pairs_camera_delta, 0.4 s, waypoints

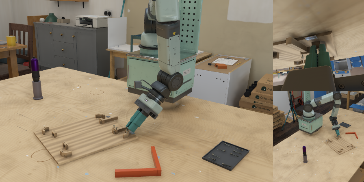R -18 129 994, -63 78 -4, 47 34 -82, 6. Camera 485, 2 -95 -33

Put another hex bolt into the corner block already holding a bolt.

position x=-1 y=+4 z=+1 grip=-6
